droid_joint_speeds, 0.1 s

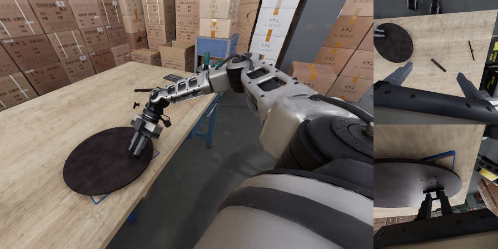R joints 89 50 -114 80 -35 55 88, 479 -182 47, -6 70 -71, -100 -8 0, 20. L joints 128 28 -100 59 -65 114 -146, 492 216 416, 1 0 -100, 0 100 0, 110. Torso joints 337. Base. Head -46 40. Camera 99 -61 460, 53 -55 -64, -72 -70 0

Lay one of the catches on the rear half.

[0.05, 0.04, 0.00, 0.05, -0.02, 0.02, 0.04, 0.90, 0.00, 0.00, 0.00, 0.01, 0.00, 0.00, 0.00, 0.00, 0.000, 0.000, 0.000, 0.00, 0.00, 0.00]
